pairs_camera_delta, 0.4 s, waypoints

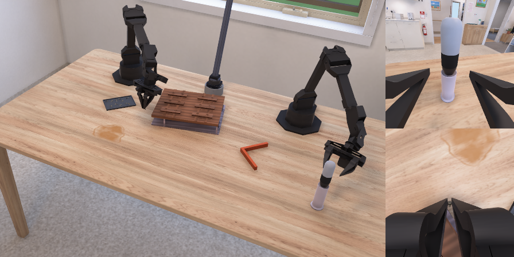R -219 -102 1795, -17 90 39, -76 -38 53, 6. L 506 149 1429, -64 64 -43, -76 -41 51, 62. Camera 1085, 4 -81 -59

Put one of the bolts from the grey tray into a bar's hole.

R: position x=+117 y=+11 z=-20 rotation rx=-11.3 ry=-23.8 rz=-6.3 grip=-6 | L: position x=+0 y=+0 z=+0
